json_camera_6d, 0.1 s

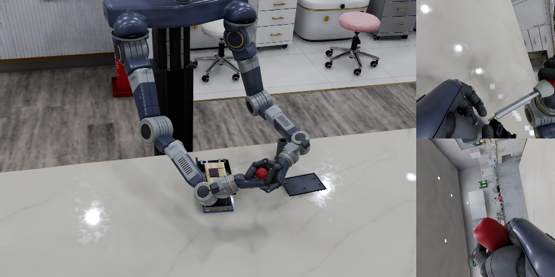R 194 57 1459, 53 -85 -1, 83 52 -21, 0, tips 35 62 103, 20 35 71, 6 36 68, -9 32 63, -22 31 60. L 164 139 1631, -95 9 -29, -16 -96 24, 5, tips 18 -32 106, 18 -62 108, 7 -44 74, -10 -40 66, -22 -39 60. Base. Camera 1149, 2 -82 -57
{"right": {"position": [0.194, 0.057, 1.459], "rotation": [-0.179, -0.105, -0.978, 0.830, 0.518, -0.207], "gripper": 0.000, "thumb": [0.035, 0.062, 0.103], "index": [0.020, 0.035, 0.071], "middle": [0.006, 0.036, 0.068], "ring": [-0.009, 0.032, 0.063], "little": [-0.022, 0.031, 0.060]}, "left": {"position": [0.164, 0.139, 1.631], "rotation": [0.261, -0.280, -0.924, -0.162, -0.956, 0.244], "gripper": 0.005, "thumb": [0.018, -0.032, 0.106], "index": [0.018, -0.062, 0.108], "middle": [0.007, -0.044, 0.074], "ring": [-0.010, -0.040, 0.066], "little": [-0.022, -0.039, 0.060]}, "base": [0.000, 0.000, 0.000]}

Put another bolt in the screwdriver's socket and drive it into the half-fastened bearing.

{"right": {"position": [0.187, 0.044, 1.463], "rotation": [-0.160, -0.170, -0.972, 0.850, 0.476, -0.224], "gripper": 0.000, "thumb": [0.034, 0.065, 0.102], "index": [0.022, 0.045, 0.055], "middle": [0.006, 0.045, 0.056], "ring": [-0.011, 0.044, 0.055], "little": [-0.022, 0.042, 0.048]}, "left": {"position": [0.165, 0.139, 1.639], "rotation": [0.232, -0.305, -0.924, -0.165, -0.948, 0.272], "gripper": 0.005, "thumb": [0.018, -0.032, 0.106], "index": [0.018, -0.062, 0.108], "middle": [0.007, -0.044, 0.074], "ring": [-0.010, -0.041, 0.066], "little": [-0.022, -0.039, 0.060]}, "base": [0.000, 0.000, 0.000]}
